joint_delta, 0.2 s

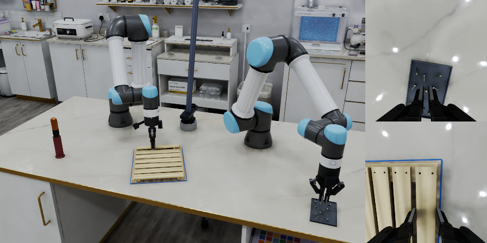R joints 35 6 138 152 91 -80, 318 -83 43, 13 6 -99, -90 -42 -14, 36. L joints -48 24 107 131 90 -39, 542 751 56, 1 0 -100, -15 99 0, 8. Camera 1807 642 905, -85 -32 -41, -34 94 -2

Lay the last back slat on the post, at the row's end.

R499501502502500499515 L500500500500500500501
